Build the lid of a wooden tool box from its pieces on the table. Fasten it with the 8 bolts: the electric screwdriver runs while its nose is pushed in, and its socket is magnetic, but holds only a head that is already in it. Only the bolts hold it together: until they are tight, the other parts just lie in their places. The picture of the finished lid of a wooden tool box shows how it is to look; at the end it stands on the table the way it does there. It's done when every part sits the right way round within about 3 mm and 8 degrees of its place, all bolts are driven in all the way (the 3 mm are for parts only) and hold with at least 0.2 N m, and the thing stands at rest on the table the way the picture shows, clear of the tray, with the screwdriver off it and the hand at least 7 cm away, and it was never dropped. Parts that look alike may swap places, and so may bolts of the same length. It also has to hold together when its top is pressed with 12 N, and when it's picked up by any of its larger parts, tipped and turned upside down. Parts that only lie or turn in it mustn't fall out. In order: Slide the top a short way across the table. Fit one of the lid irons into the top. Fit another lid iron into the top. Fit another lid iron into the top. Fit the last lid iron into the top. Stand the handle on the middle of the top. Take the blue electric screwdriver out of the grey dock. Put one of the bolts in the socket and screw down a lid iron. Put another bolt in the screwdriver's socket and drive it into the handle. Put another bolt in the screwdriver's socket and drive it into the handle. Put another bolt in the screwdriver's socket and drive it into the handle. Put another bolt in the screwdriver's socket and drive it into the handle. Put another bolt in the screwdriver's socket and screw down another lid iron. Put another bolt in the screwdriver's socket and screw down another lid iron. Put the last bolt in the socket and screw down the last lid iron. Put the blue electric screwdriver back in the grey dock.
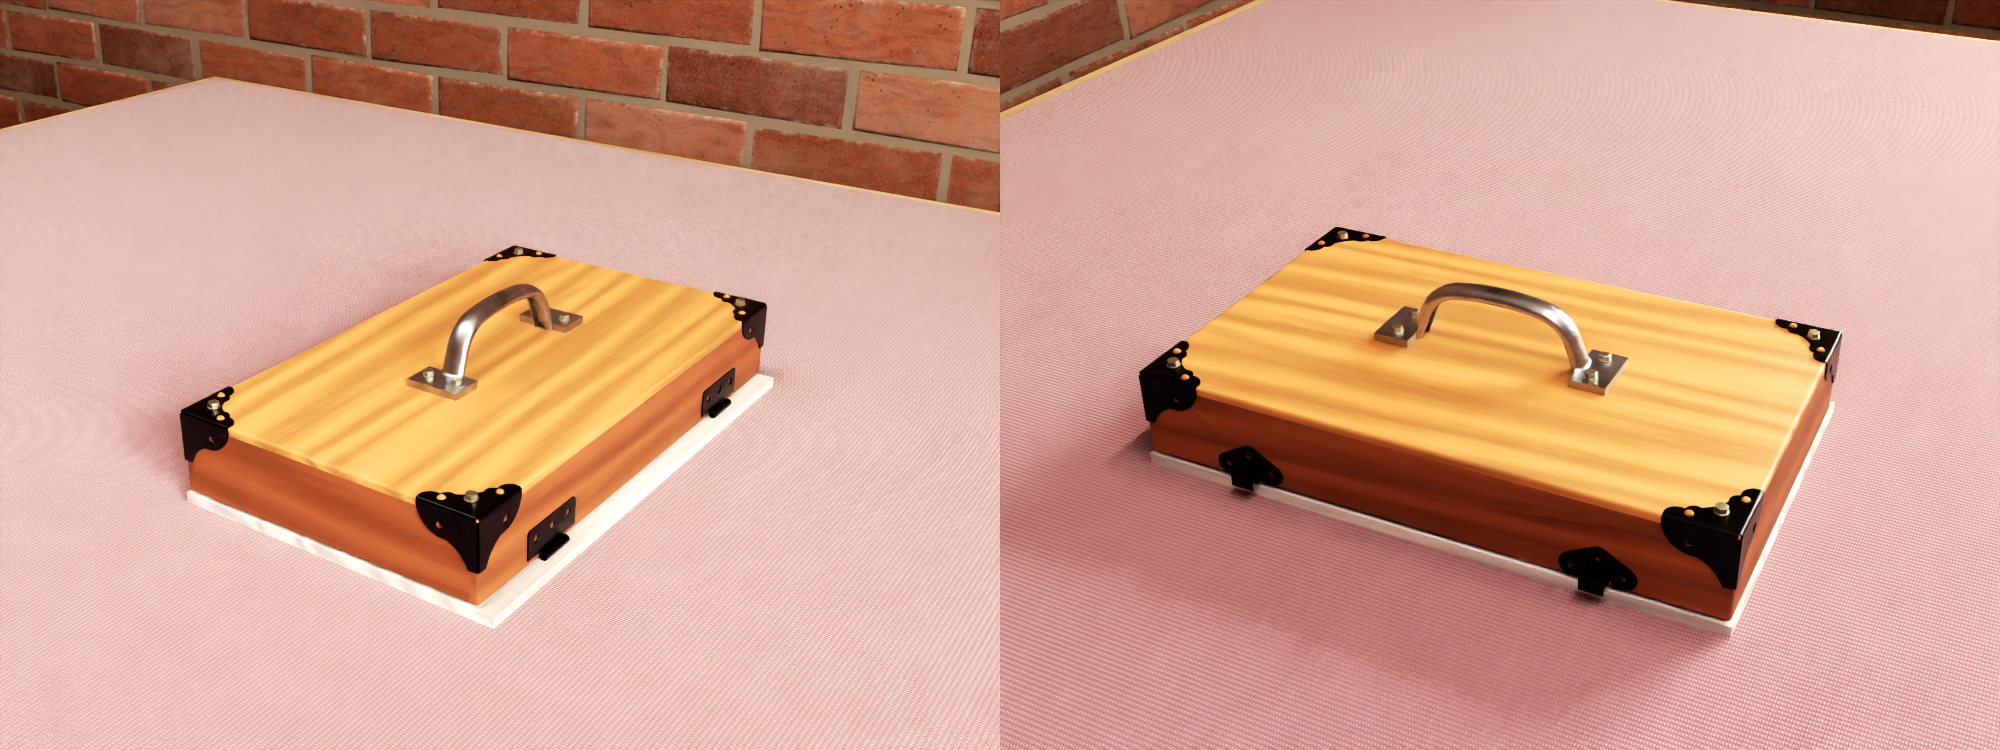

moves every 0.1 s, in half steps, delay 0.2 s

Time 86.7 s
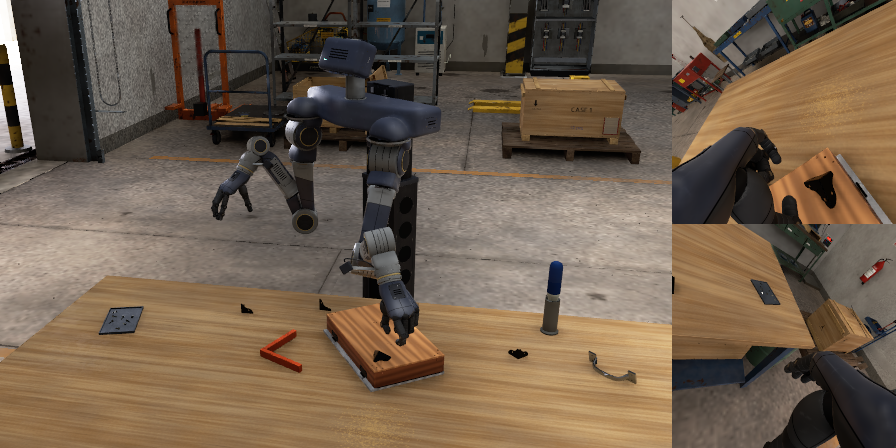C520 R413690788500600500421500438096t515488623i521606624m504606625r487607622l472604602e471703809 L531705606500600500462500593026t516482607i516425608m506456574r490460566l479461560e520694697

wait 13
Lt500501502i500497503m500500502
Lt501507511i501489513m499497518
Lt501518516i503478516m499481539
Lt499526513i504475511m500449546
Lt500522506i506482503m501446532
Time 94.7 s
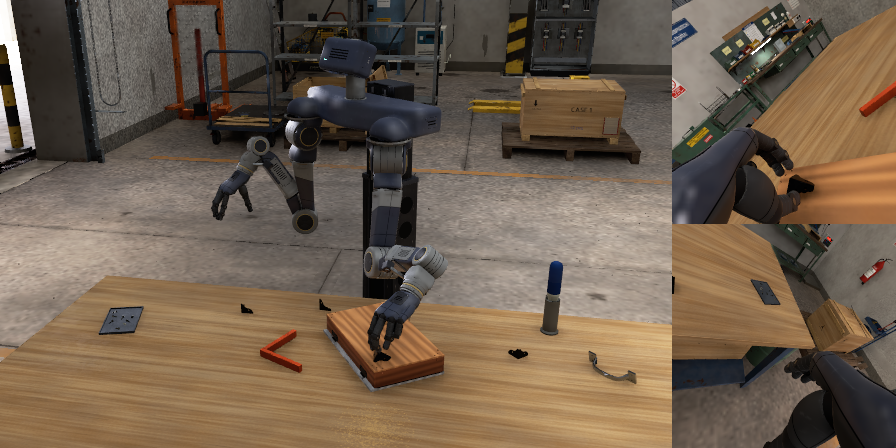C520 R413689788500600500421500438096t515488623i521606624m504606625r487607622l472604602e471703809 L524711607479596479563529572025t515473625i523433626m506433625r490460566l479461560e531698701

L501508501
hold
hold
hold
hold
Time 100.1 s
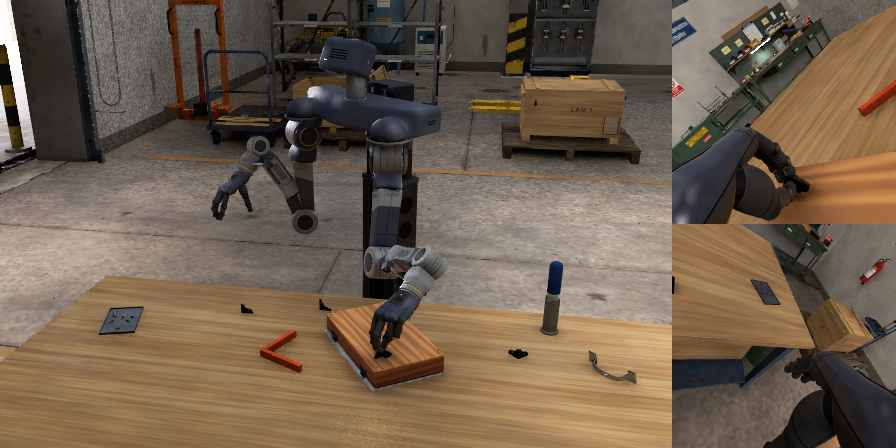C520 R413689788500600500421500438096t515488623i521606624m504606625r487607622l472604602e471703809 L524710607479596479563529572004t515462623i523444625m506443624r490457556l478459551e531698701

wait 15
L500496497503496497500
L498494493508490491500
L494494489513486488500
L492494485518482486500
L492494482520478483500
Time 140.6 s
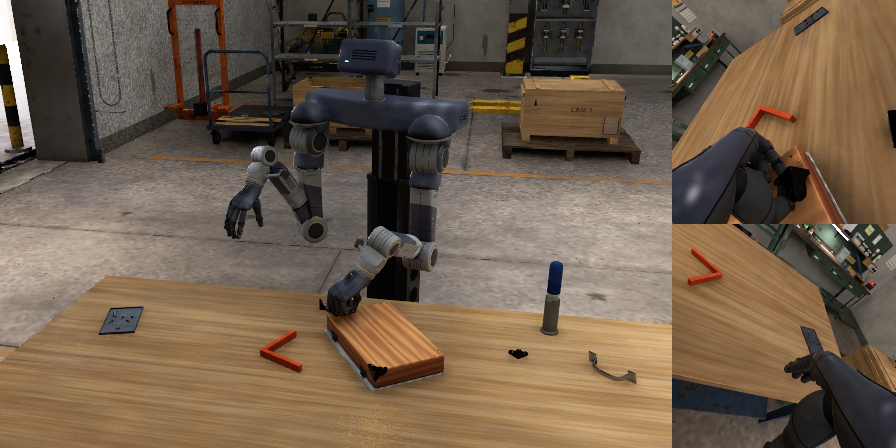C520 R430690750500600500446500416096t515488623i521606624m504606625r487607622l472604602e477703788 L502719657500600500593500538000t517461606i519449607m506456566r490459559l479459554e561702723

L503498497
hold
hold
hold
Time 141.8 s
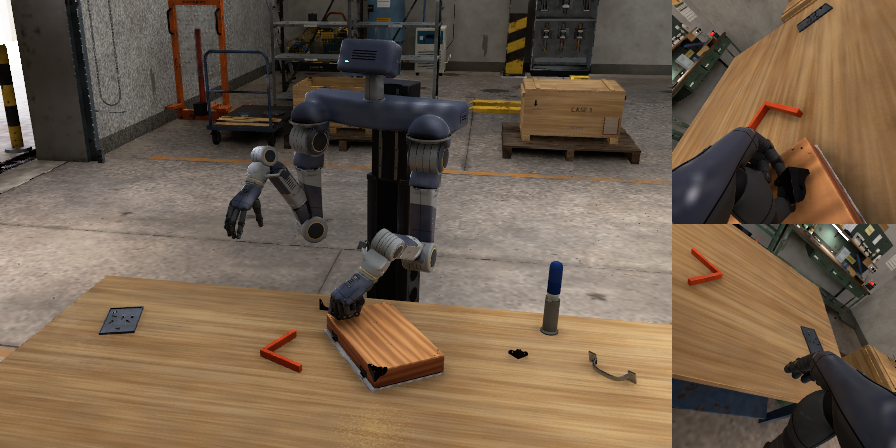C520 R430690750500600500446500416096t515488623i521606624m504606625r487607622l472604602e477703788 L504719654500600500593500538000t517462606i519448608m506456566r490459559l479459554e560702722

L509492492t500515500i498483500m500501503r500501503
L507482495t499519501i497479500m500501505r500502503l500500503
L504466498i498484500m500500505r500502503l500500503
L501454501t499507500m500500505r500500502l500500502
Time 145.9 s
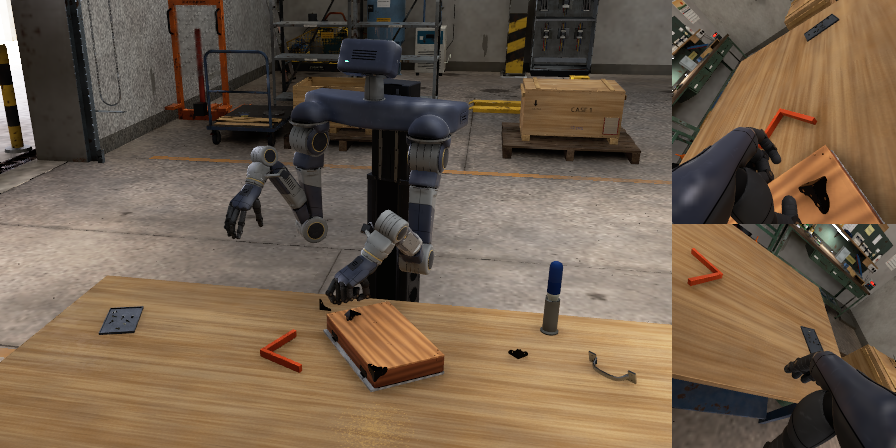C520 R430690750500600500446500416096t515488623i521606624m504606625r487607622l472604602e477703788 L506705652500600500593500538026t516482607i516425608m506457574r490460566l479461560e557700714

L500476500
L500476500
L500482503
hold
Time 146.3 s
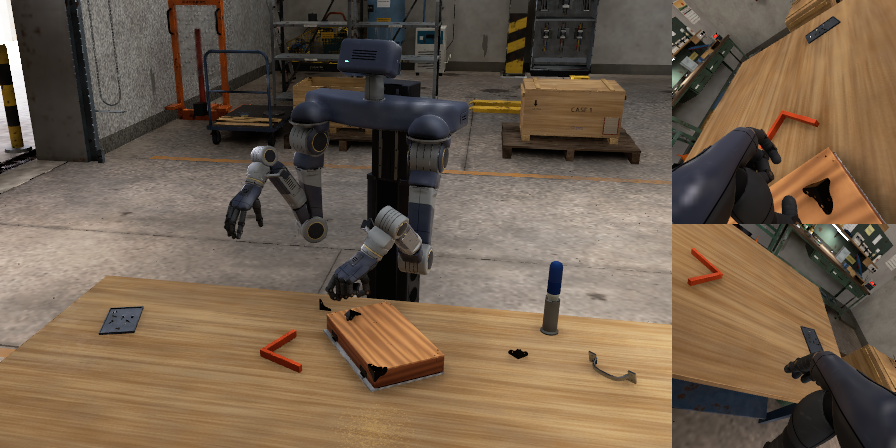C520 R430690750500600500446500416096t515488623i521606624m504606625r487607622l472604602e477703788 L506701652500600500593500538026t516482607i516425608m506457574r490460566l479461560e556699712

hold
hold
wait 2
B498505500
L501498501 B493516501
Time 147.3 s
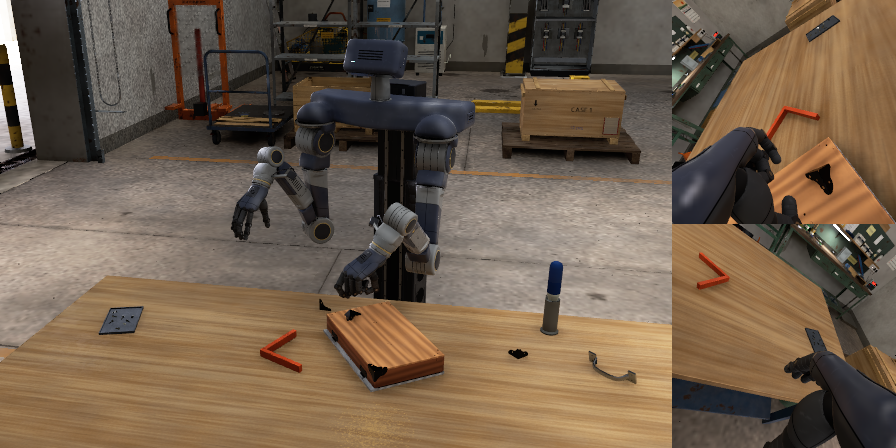C520 R440689748500600500447500415096t515488623i521606624m504606625r487607622l472604602e487703787 L517700651500600500593500538026t516482607i516425608m506457574r490460566l479461560e566699710

hold
hold
hold
hold
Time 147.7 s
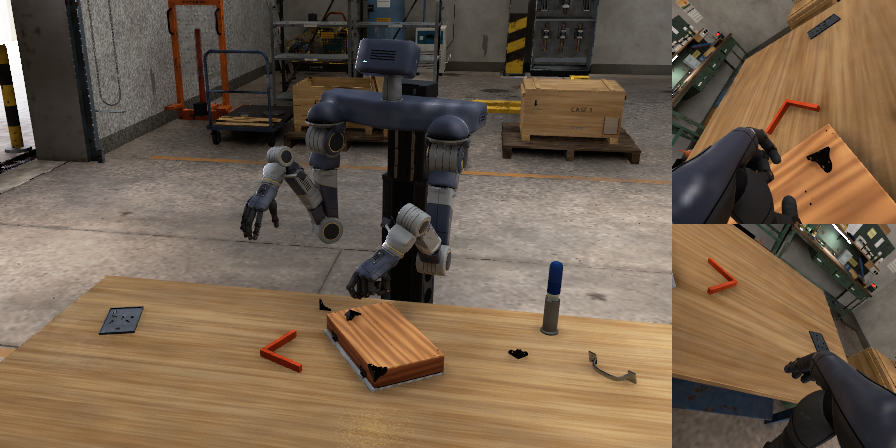C520 R440690748500600500447500415096t515488623i521606624m504606625r487607622l472604602e489703786 L517700650501600500593500538026t516482607i516425608m506457574r490460566l479461560e568699709

hold
hold
hold
hold
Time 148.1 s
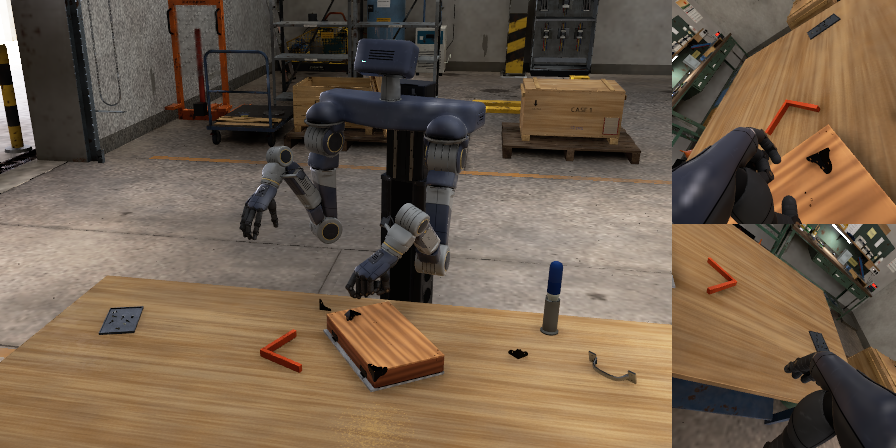C520 R442689747500600500447500415096t515488623i521606624m504606625r487607622l472604602e489703786 L519700650500600500592500538026t516482607i516425608m506457574r490460566l479461560e568699709

hold
hold
Lt501501502i500498503m500500502
Lt501506510i500490512m499498516
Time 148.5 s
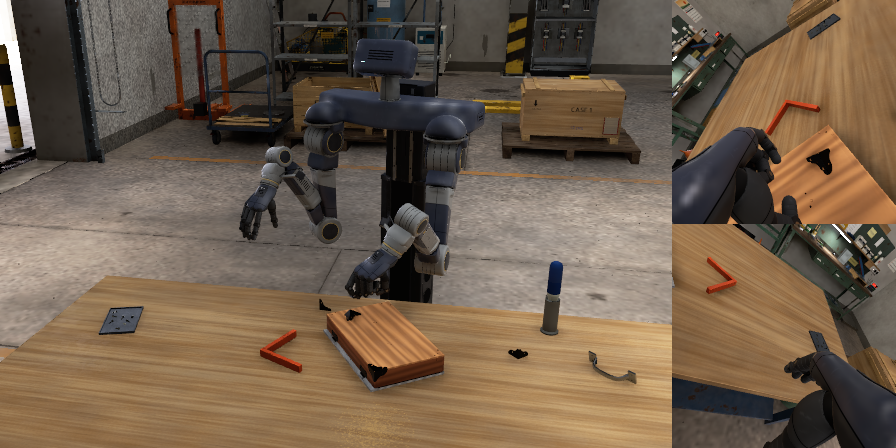C520 R442690747500600500447500415096t515488623i521606624m504606625r487607622l472604602e489703786 L518700650500600500592500538026t516482607i516425608m506457574r490460566l479461560e568699709

Lt502516516i501479516m498486536
Lt500525514i505475512m499455547
Lt499522507i506484505m501441534
Lt499514501i506494501m502458515
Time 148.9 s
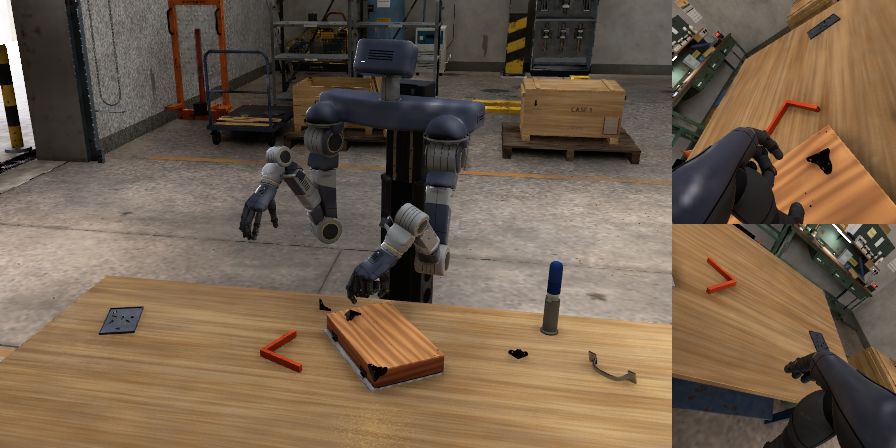C520 R442690747500600500447500415096t515488623i521606624m504606625r487607622l472604602e489703786 L518700650500600500592500538059t518497622i517403624m505443611r490460566l479461560e568699709

Lt498506499i504497500m501475501
hold
Lm500494499
hold
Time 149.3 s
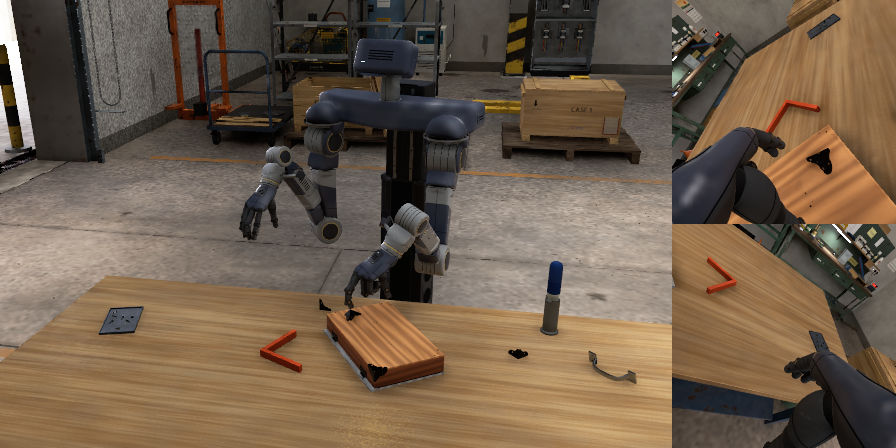C520 R442690747500600500447500415096t515488623i521606624m504606625r487607622l472604602e489703786 L519700650500600500592500538096t515511623i524395624m506395626r490460566l479461560e568699709

Lt500501500
hold
hold
hold
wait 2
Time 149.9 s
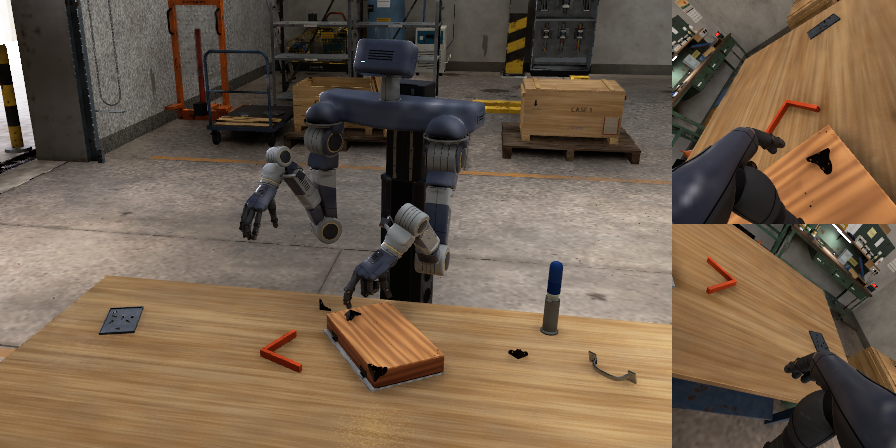C520 R442690747500600500447500415096t515488623i521606624m504606625r487607622l472604602e489703786 L519700650500600500592500538096t515513623i524394624m506394625r490460566l479461560e568699709

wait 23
Lt500494501i500504501m500505500
L497500506497506503500t500487501i500512501m500513500
L491500510492510506500t500486501i500513500m500513500
L488500513489514509500t500489501i500511500m500513500
L484500515488520511500i500511500m500512501
L483502517488526513500i500513500m500512500
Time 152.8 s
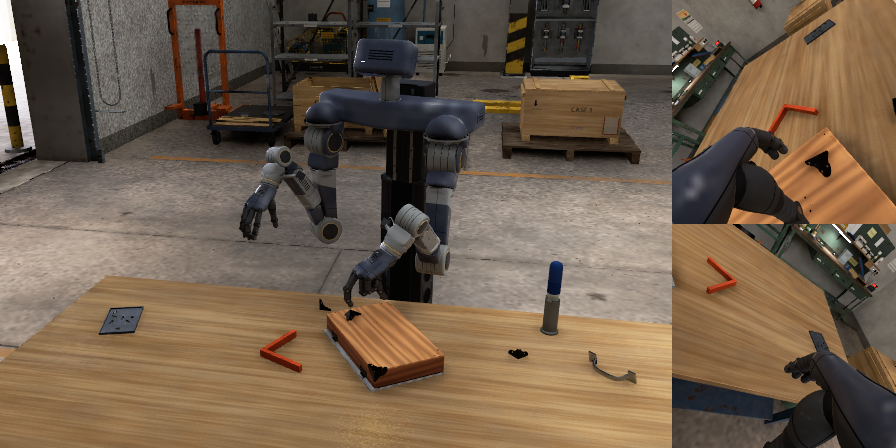C520 R442690747500600500447500415096t515488623i521606624m504606625r487607622l472604602e489703786 L516700652496600495595505532076t515499626i524409625m506408625r490460566l479461560e569699712

L480500520490530515500t500499498i500512500m500512500
L481500518494530516500t500493499i500512500m500512500
L483500517499532516500t500490500i500512500m500512500
L485498514502534513500t500489500i500507500m500507500
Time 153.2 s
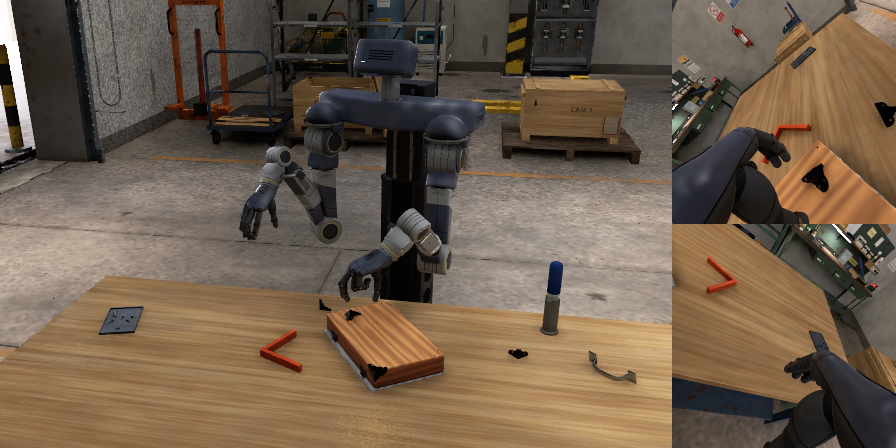C520 R442690747500600500447500415096t515488623i521606624m504606625r487607622l472604602e489703786 L512701655484598490598517510056t515494625i524423625m506423625r490460566l479461560e571700715

L487496512505534510500t500489500i500506500m500506500
L489496512506534508500t500489500
L492496509506532505500t500489500
L495496509506528503500t500491498i499506498m500506498r500500499l500500499
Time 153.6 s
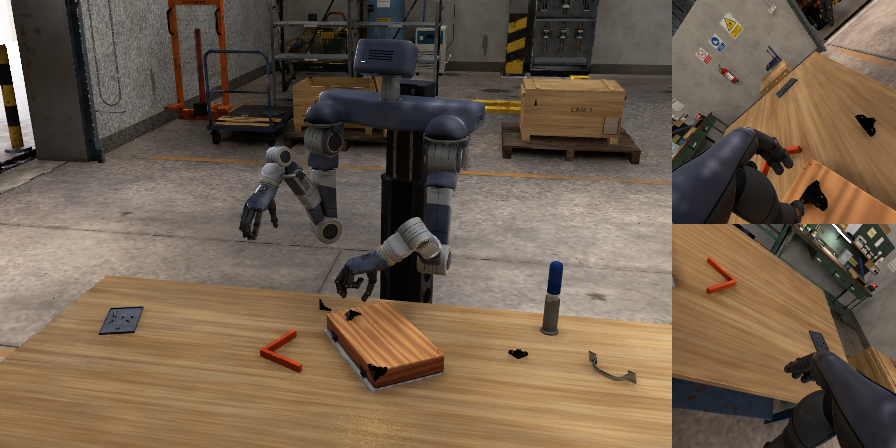C520 R442690747500600500447500415096t515488623i521606624m504606625r487607622l472604602e489703786 L508700658474597499596525485034t515481625i524432626m506432626r490460566l479461560e570699710

L496496507506524503500t501480494i498511497m500511496r500500497l500500497
L497498506504520501500t500499500i500499500m500499500r500500501l500499500
L497498506503518500500r500500501l500500501
L499498504503514500500
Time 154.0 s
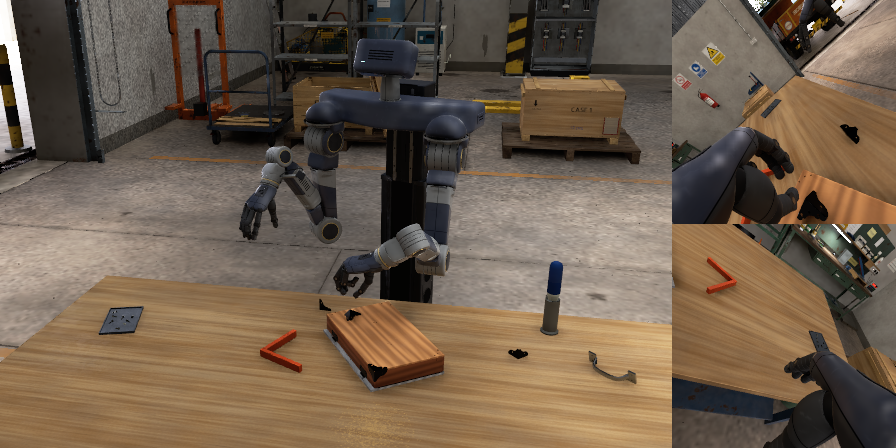C520 R442690747500600500447500415096t515488623i521606624m504606625r487607622l472604602e489703786 L507700660473596507591528469010t516465621i523440624m506440623r490460564l479461558e568697704

L499496504503510500500
L500498503
hold
hold
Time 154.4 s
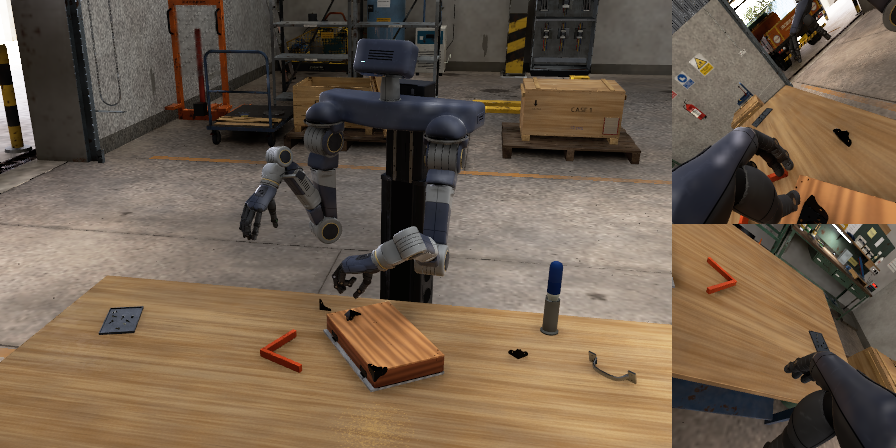C520 R442690747500600500447500415096t515488623i521606624m504606625r487607622l472604602e489703786 L506699660474596511588528462025t515473624i524434625m506433625r490460566l478461560e567695701

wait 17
L501500501500502500500
L501504499500506500500
L504510496501512501500
L505514494501516501500
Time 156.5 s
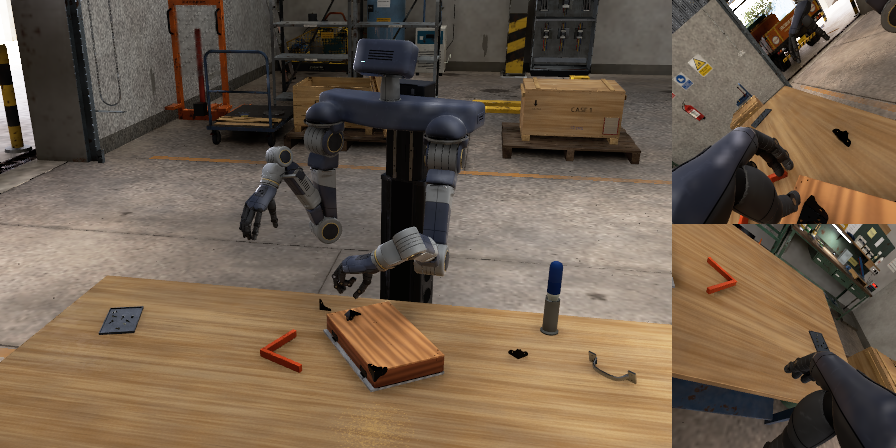C520 R442690747500600500447500415096t515488623i521606624m504606625r487607622l472604602e489703786 L506700660474596512587528460025t515473624i524434625m506433625r490460566l478461560e567695701

L507516493500518500500
L507518493500522500500
L507518493501522499500
L507516493501520499500e507486471
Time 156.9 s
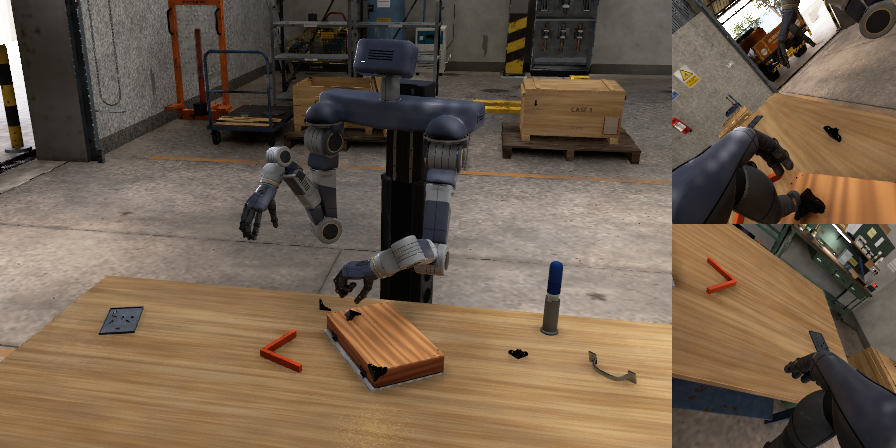C520 R442690747500600500447500415096t515488623i521606624m504606625r487607622l472604602e489703786 L508704658476596516581529449025t515473624i524433625m506433625r490460566l478461560e566693697

L505516494501518501500
L504518496501514501500e509488481
L503518497500510500500
L503522500e511496494
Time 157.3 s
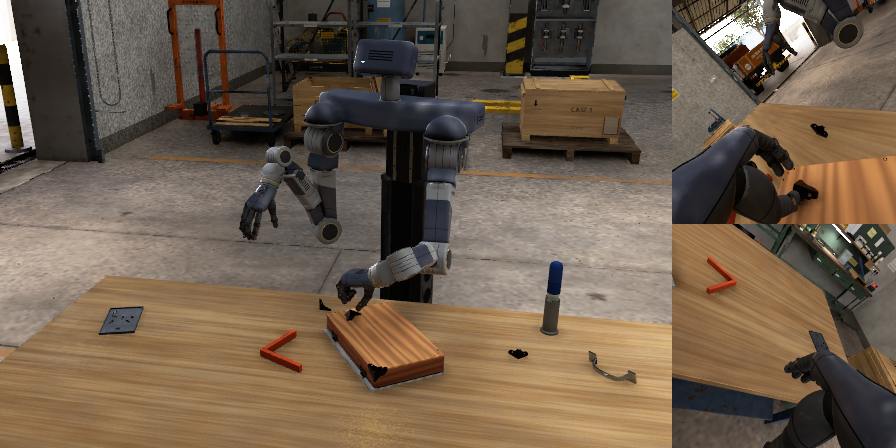C520 R442689747500600500447500415096t515488623i521606624m504606625r487607622l472604602e489703786 L509708657478595520573530439025t515473624i524433625m506433625r490460566l478461560e567690692

L501522501
L501520501
L501514501
L501506501
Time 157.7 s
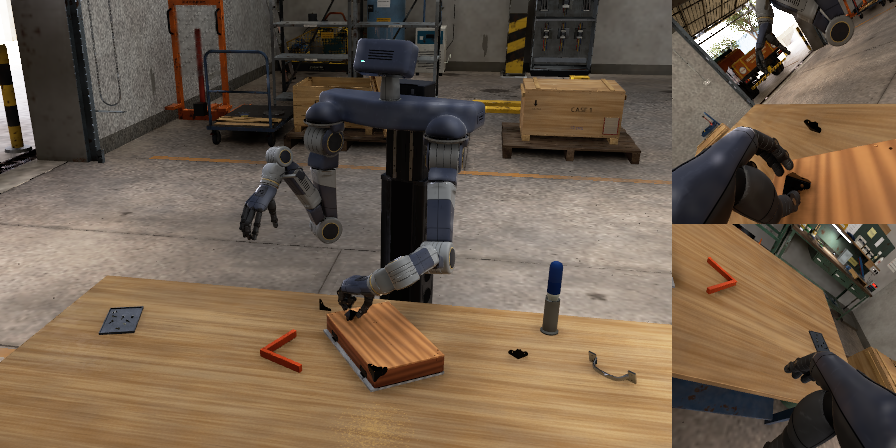C520 R442690747500600500447500415096t515488623i521606624m504606625r487607622l472604602e489703787 L509712657479596521572529437025t515473624i524433625m506433625r490460566l478461560e569690691

hold
L500502503
hold
Lt499501500
hold
hold
hold
Lt499502501
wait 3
Lt500495500i500504500m500505500
hold
Lt500495500i500504500m500505500
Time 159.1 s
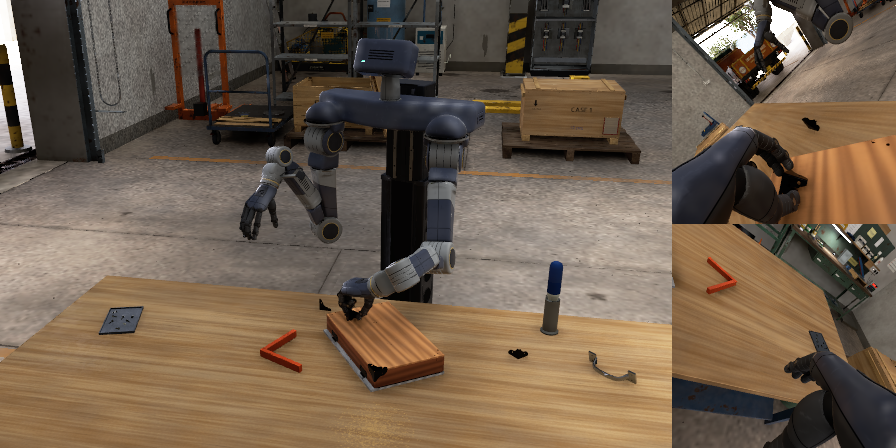C520 R442690747500600500447500415096t515488623i521606624m504606625r487607622l472604602e489703787 L509713657479596520572529437024t515473625i524434625m506433625r490460566l478461560e569690692

L500500503t500495500i500504500m500505500
Lt500501500i500504500m501500500
Lt500499500i500501500m500501500
Lt500492497i499502499m500504498r500500499l501500499
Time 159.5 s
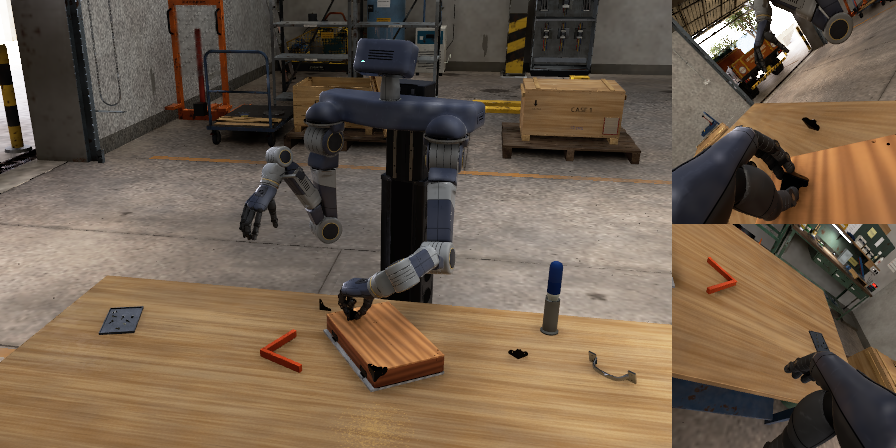C520 R442690747500600500447500415096t515488623i521606624m504606625r487607622l472604602e489703787 L509713657479596521572529437015t515468625i524439626m506438626r490460566l478461560e569690692

Lt501484495i499505498m499508497r500500497l501500497
Lt502479492i498509497m499510495
Lt502481493m500511495r500500497l501500497
Lt501490496i499505498m500506497r500500497l501500497
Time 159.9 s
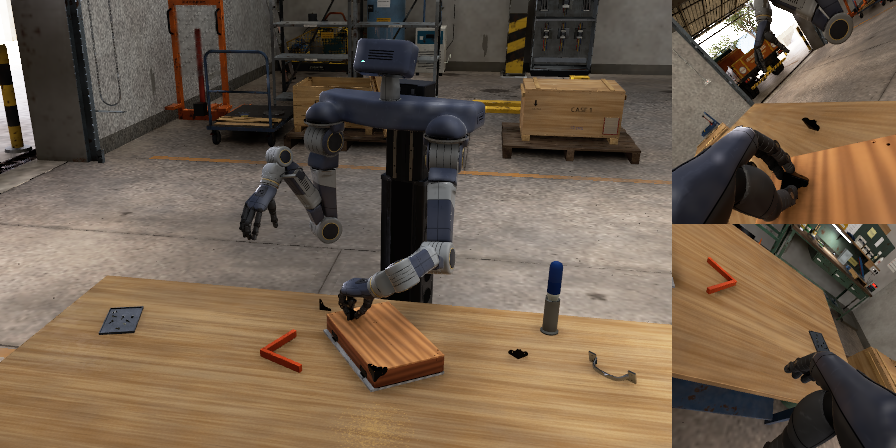C520 R442689747500600500447500415096t515488623i521606624m504606625r487607622l472604602e489703787 L509713657479596521572529437004t515460622i523441625m506441624r490460564l479461557e569690692

Lt501489496i499505498m500507497
Lt501488496i499506498r500500497l500500498
Lr500500497l500499498
hold
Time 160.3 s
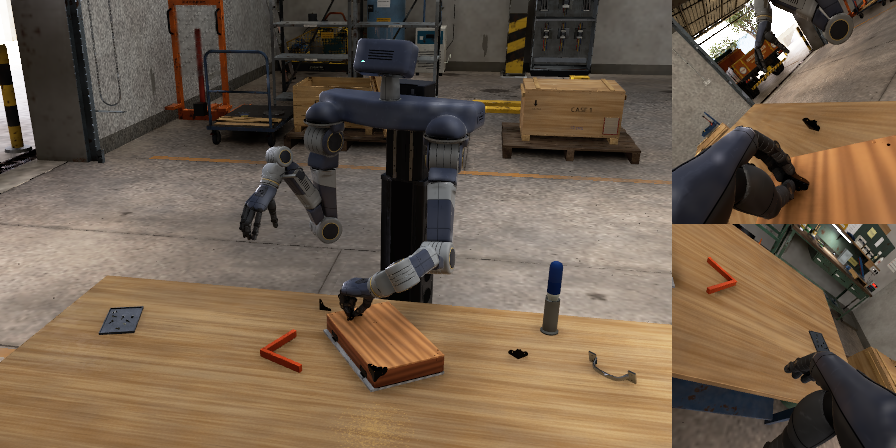C520 R442690747500600500447500415096t515488623i521606624m504606625r487607622l472604602e489703787 L509713657479596521572530437004t515460622i523442624m506441624r490460561l479461554e569690692

Lt501490496i499505498r500499498l500499498
Lt501492497i499504499m500505498
Lt501494498i499503499r500499498l500499499
Lt501496498i499502499m500504498r500499499l500499499
Lt501497499m500503499
Li500502499r499499499l500499499
Lt500498499r499499499
Lr499499499
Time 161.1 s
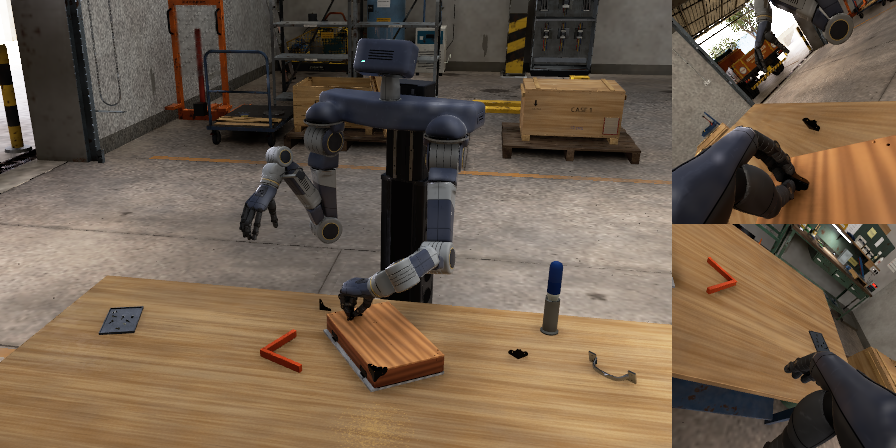C520 R442690747500600500447500415096t515488623i521606624m504606625r487607622l472604602e489703787 L509713657479596521572529437004t515460622i524441624m506441624r490458556l478458551e569690692

Lt500498500i499501500r500498499
Lm500502499
Lr500499500
L500500503
L500498503
L500496503i500503499m501503499
L499494501
L499490501
L501488501
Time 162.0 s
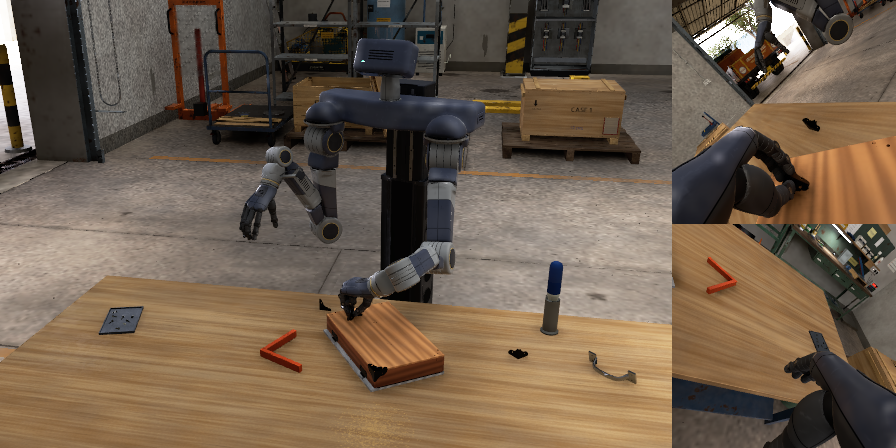C520 R442690747500600500447500415096t515488623i521606624m504606625r487607622l472604602e489703787 L509713657479596521572529437004t515460623i523441624m506441624r490457556l478458550e569690692

L501488501
L501488501
L501492501
L501496501
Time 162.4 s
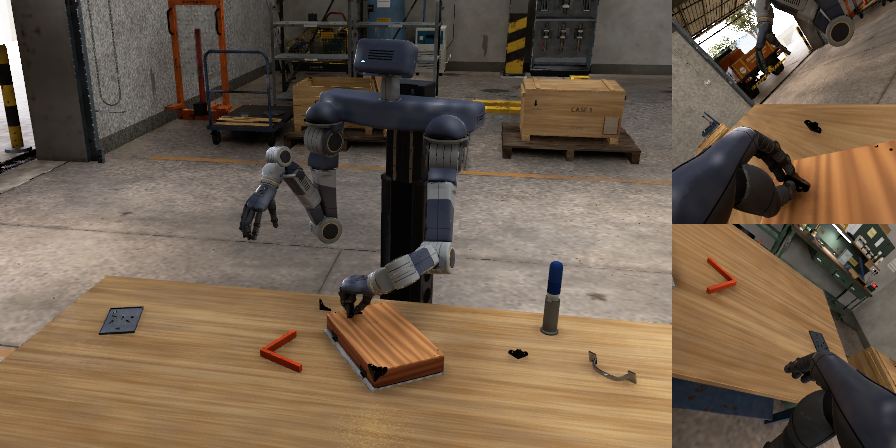C520 R442690747500600500447500415096t515488623i521606624m504606625r487607622l472604602e489703787 L509710657479596521572529437004t515461623i523442624m507442624r490457556l478458550e569690691

hold
Li500501500
hold
hold
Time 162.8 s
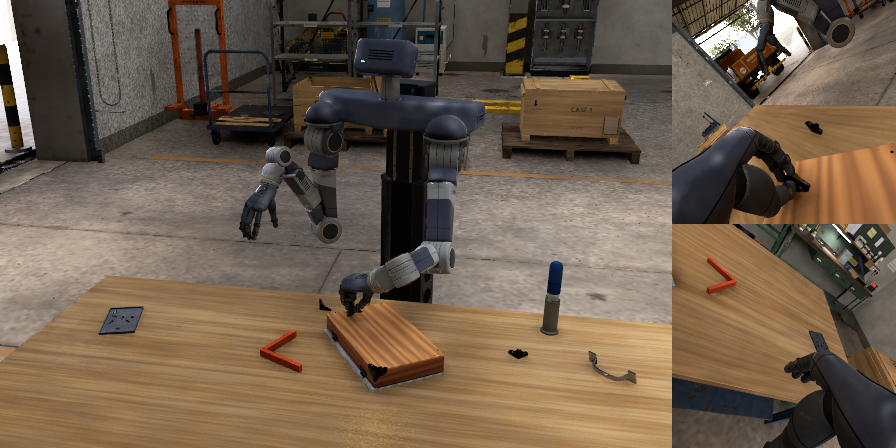C520 R442690747500600500447500415096t515488623i521606624m504606625r487607622l472604602e489703787 L509710657479596521572529437004t515461623i523442624m507442624r490457556l478458550e569689691

hold
hold
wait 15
L499498501499500499500
L493498505497494495500
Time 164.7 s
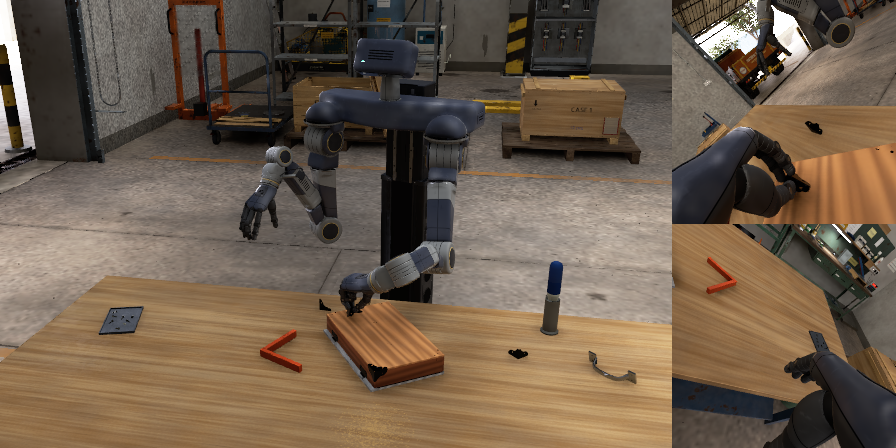C520 R442690747500600500447500415096t515488623i521606624m504606625r487607622l472604602e489703787 L509710657479596521572529437004t515460623i524442624m507442624r490457556l478458550e569689691

L488496508492486488500
L482494511488480484500
L478492513488478481500
L475492513488476481500
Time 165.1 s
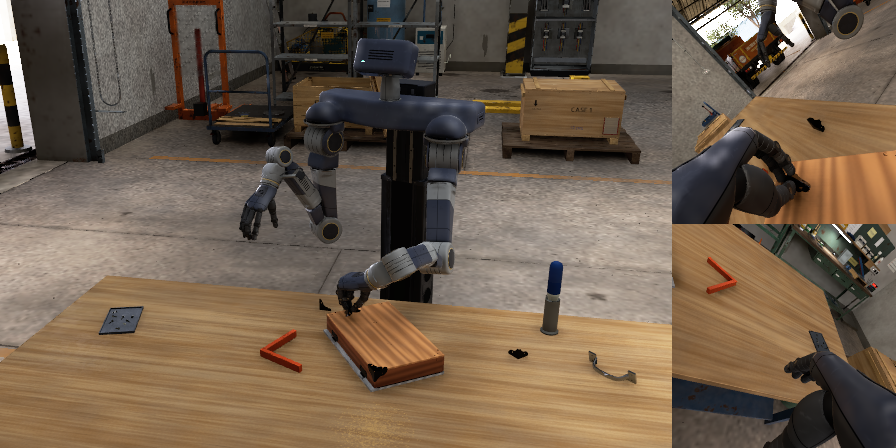C520 R442690747500600500447500415096t515488623i521606624m504606625r487607622l472604602e489703787 L507709657485598514580520443004t515460623i524442624m507442624r490457556l478458550e568691693

L475494513487476478500
L477494511487476478500
L475494510486476480500
L477496511486476480500
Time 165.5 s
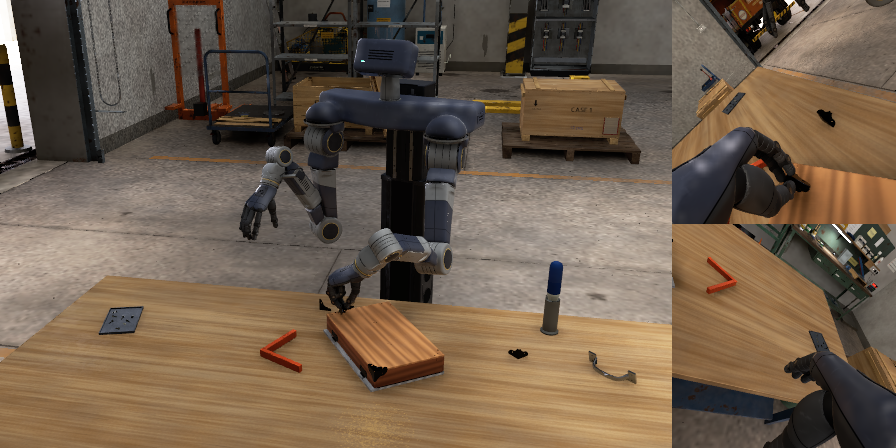C520 R442690747500600500447500415096t515488623i521606624m504606625r487607622l472604602e489703787 L502708659500600503590501457004t515460623i524442624m507442624r490457556l478458550e566692695

L472494513486478480500
L467496516486484477500
L464502516487490475500
L468514515489496479500
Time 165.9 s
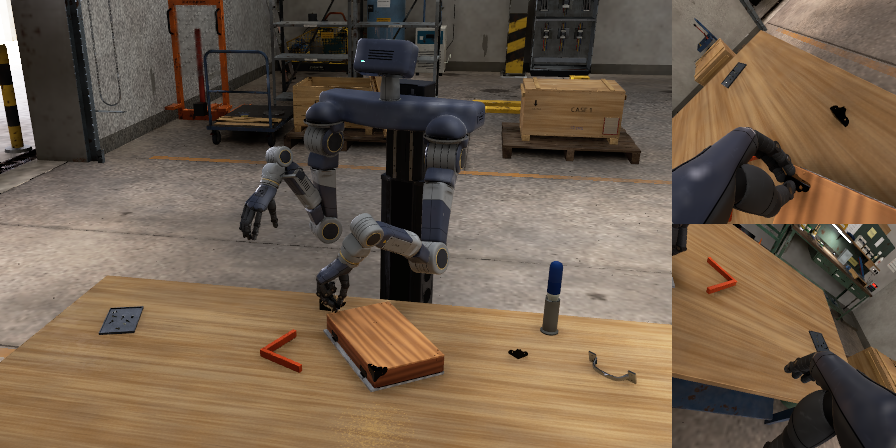C520 R442690747500600500447500415096t515488623i521606624m504606625r487607622l472604602e489703787 L496707661517598494595482473004t515460623i524442624m507442624r490457556l478458550e562691695

L479522511494498486500
L491526508497500495500
L500524503
L506514500
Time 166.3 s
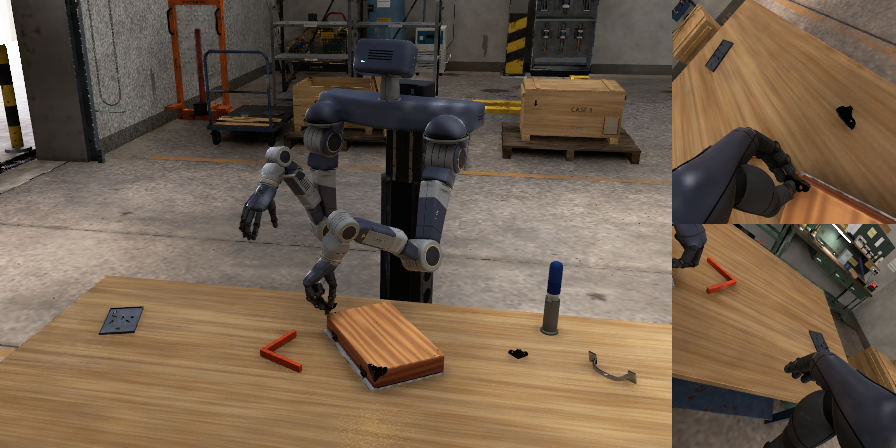C520 R442690747500600500447500415096t515488623i521606624m504606625r487607622l472604602e489703787 L491712663528595490592470476003t515460623i524442624m507442624r490457556l478458550e558689694

L508506497
L511504497
L510504498
L506506500
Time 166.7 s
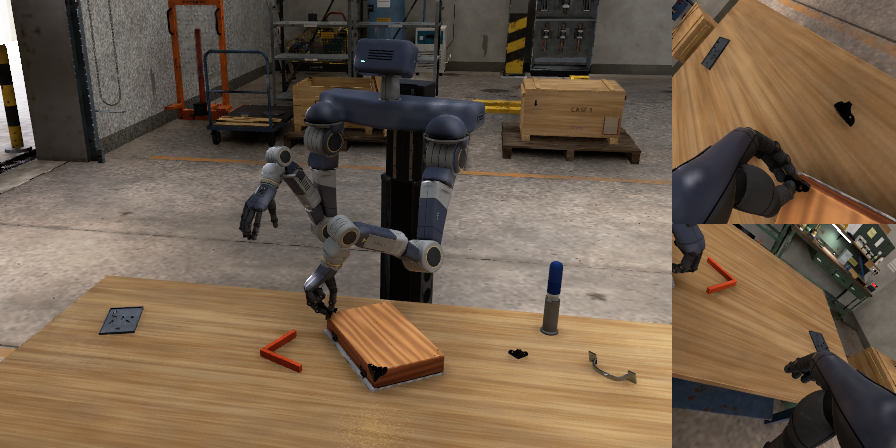C520 R442690747500600500447500415096t515488623i521606624m504606625r487607622l472604602e489703787 L492714663528595490592470476004t515460623i524442624m507442624r490457556l478458550e560690695

L504508501
L504510501
L501510501
hold
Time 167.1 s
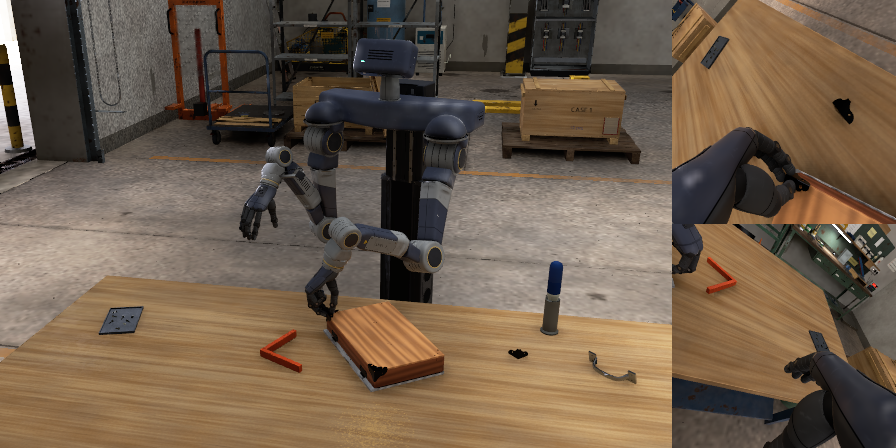C520 R442690748500600500447500415096t515488623i521606624m504606625r487607622l472604602e489703787 L493716663528596489593471476003t515460623i524442624m507441624r490457556l478458550e560691696

hold
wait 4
Lt500499500i499500500m500501500r500501501l500501501
Lt500504501i500498501m500498501r500502504l501501503
Lt500508501i500496501m500496501r500501506l501503506
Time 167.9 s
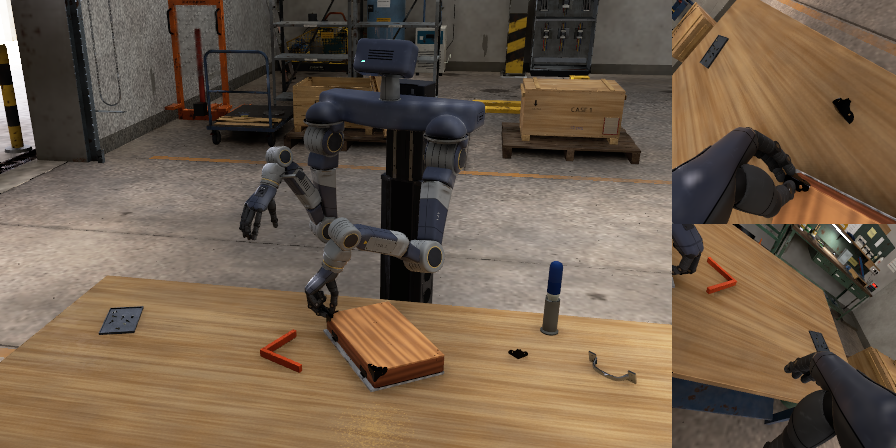C520 R442690748500600500447500415096t515488623i521606624m504606625r487607622l472604602e489703787 L492716663528595489592470476004t515460623i523442624m507442624r490457556l478458551e560690695

L504506501t500509502i501496501m500496501r500502508l500502505
Lt500510501l500501503
Lt500509501i500498500m500498500l500500502
L504502501t500510501i500497500m500496500r500500502
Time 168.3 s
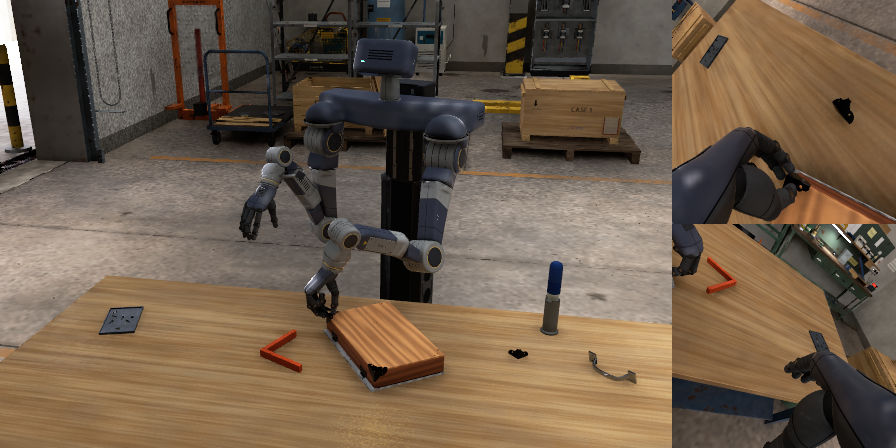C520 R442690748500600500447500415096t515488623i521606624m504606625r487607622l472604602e489703787 L492716663528595489592470476014t515466624i524438626m507438625r490460564l478461556e560691696

L501496501m500497500l500500502
L501486501t500508500i500495500m500495500
L501476501t500501500l501500502
L500470503t500499500
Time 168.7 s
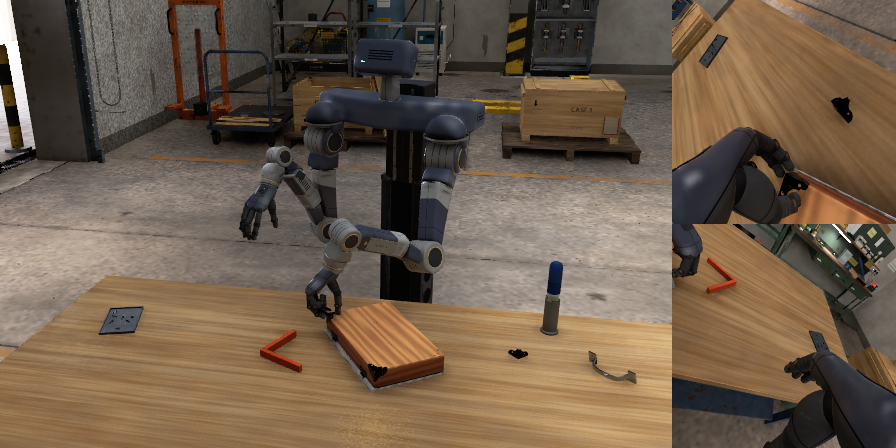C520 R442690747500600500447500415096t515488623i521606624m504606625r487607622l472604602e489703787 L493715663528595490592470476027t515476625i524434626m507434625r490460566l478461558e560690695

L499464501t500497500
L500468500
L501474501
L501484501
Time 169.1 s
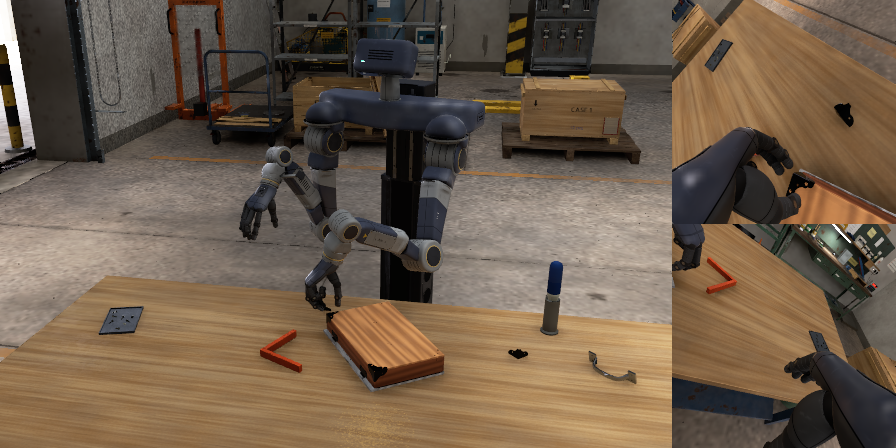C520 R442690747500600500447500415096t515488623i521606624m504606625r487607622l472604602e489703787 L493709663528595489592470476029t515475625i524432626m507431625r490460566l479461560e558689693

hold
hold
hold
hold
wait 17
